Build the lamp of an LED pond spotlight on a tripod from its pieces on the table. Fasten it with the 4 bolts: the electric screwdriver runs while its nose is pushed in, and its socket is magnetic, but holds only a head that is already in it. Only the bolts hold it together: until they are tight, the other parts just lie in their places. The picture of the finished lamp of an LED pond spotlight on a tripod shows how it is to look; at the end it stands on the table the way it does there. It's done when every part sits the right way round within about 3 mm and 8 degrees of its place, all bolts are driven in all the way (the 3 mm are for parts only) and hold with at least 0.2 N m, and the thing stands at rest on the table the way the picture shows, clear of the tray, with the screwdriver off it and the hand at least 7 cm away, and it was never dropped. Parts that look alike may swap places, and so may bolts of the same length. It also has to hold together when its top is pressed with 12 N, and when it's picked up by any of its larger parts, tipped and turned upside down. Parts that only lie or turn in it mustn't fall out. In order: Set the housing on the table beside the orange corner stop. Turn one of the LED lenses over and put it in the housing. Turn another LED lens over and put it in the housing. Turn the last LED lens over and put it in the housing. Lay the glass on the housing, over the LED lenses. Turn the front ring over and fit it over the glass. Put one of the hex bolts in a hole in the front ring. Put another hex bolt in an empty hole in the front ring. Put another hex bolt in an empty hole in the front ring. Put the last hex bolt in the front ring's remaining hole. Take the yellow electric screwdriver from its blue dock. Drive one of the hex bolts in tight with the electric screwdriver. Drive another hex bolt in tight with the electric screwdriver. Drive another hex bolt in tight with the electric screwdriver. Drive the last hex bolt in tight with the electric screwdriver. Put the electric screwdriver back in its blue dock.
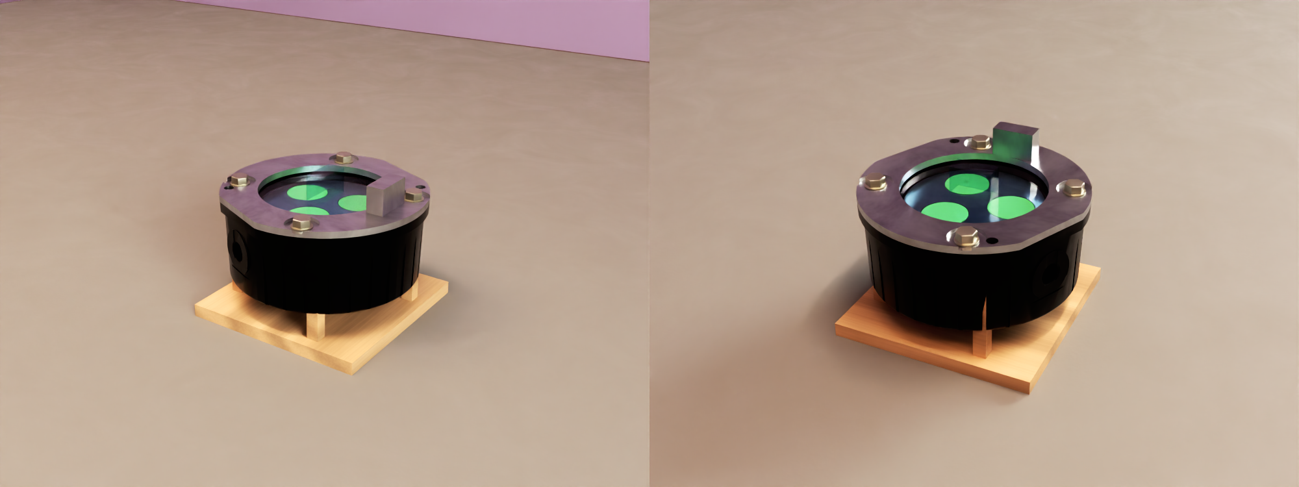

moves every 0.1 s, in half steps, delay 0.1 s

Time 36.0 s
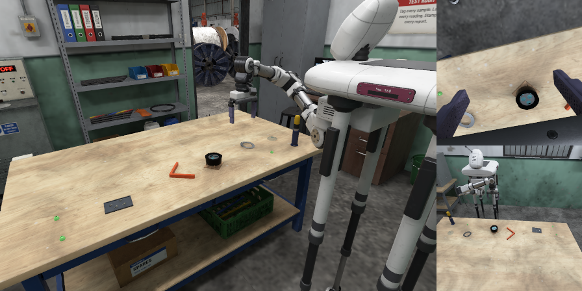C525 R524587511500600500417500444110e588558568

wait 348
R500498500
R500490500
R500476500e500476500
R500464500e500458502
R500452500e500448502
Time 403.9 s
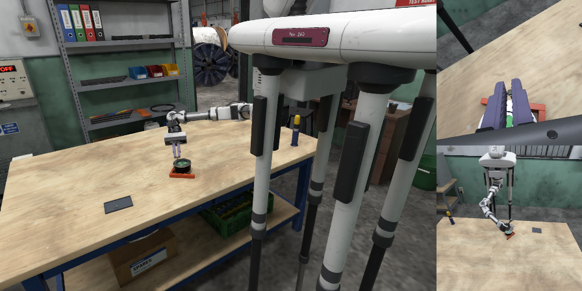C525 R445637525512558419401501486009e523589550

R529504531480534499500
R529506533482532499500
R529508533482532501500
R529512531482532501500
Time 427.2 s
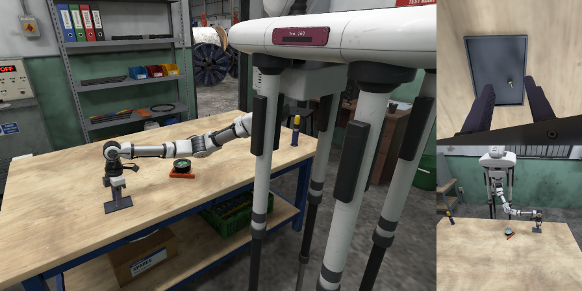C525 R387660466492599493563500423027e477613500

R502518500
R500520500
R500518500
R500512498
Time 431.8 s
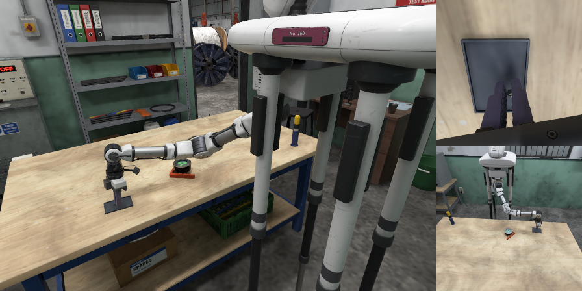C525 R387659466491599492565500424009e477612500

R495420530500476500500
R493426540500468500500
R491442546500464500500
R491456548500462500500
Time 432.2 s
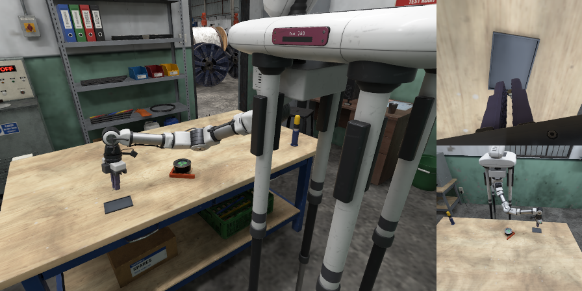C525 R386645473493599491578500437009e475606504

R493464546500462500500
R497472546500462500500
R499474544500462500500
R501478544500462500500
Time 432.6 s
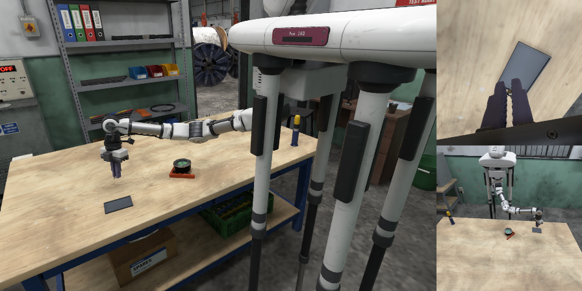C525 R385637484496599489594500465009e474597510

R503480542500462500500
R505482542500462500500
R507484542500462500500e502486514
R509486542502462500500
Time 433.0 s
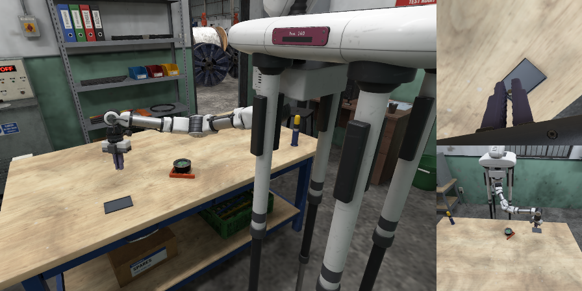C525 R386633494499599488600500494009e474593514

R511488540502462500500
R513488540500462500500
R515490540500464498500
R517492541500464500500
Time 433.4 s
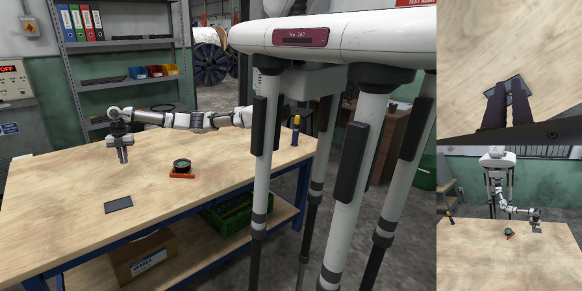C525 R389630501502599489598500519009e475591517

R519492537502462500500
R519494535508464504500e519484533
R519494533514466506500
R521496531518470511500
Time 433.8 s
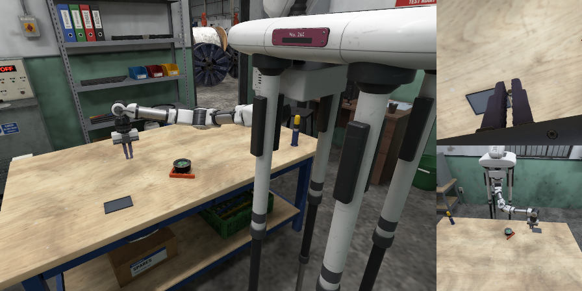C525 R393629509503600494590500545009e478588522

R519498527520472513500
R521498527520472513500
R521498527520470515500
R523498527517470517500
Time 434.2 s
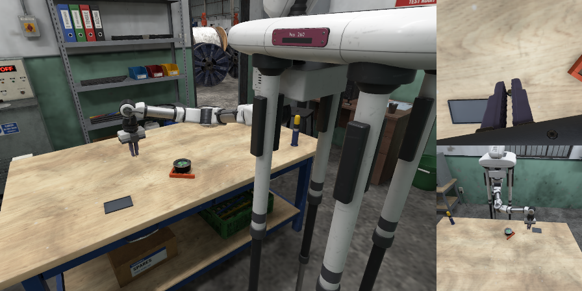C525 R398628516492599510576500566009e488589532

R525500527517472517500
R525500527515472516500
R525500527515470518500
R527500525513470520500
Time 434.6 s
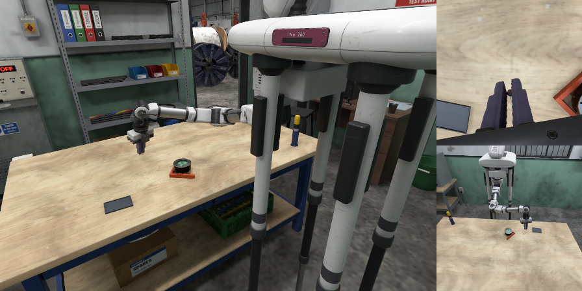C525 R403628522475595519559499581009e501592540

R529502525511472520500
R531504525511472520500
R533504525511470520500
R533502525509470522500
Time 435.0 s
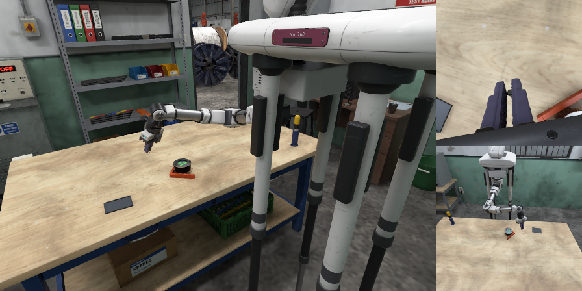C525 R410629527457588520540499592009e518597546

R533504525507472524500
R533506523505472524500
R535506523505470522500
R537504523505470524500
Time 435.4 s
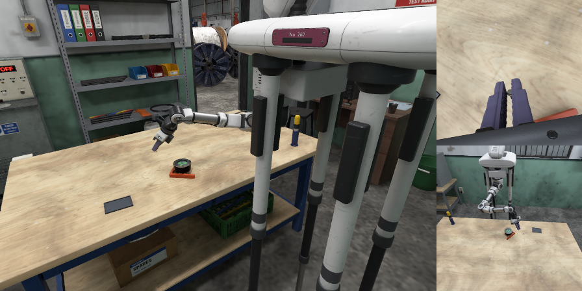C525 R416629532440579514522500597009e534602547

R539506523503470524500
R539508521501470524500
R539508521499470524500
R541510521497472524500
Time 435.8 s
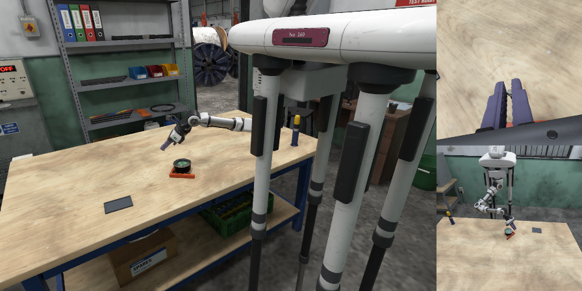C525 R425631536425567501500499600009e555608544

R543512521497472524500
R545516521495470524500
R547518521495470524500
R547522521495470524500e537542457
